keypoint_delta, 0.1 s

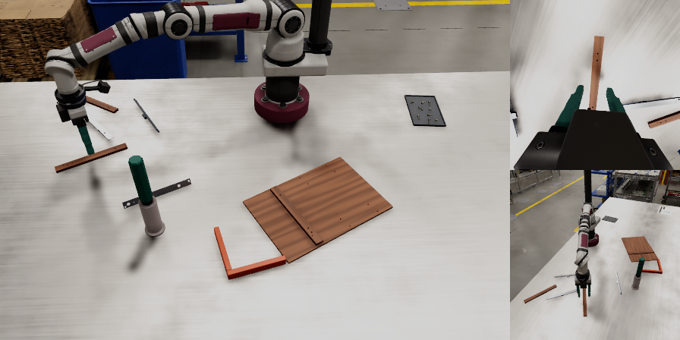R -453 777 852, -3 100 -1, -49 0 87, 44. Camera 1591, 0 72 70, 100 0 0

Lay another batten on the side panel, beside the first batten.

R500520499498499500498499500
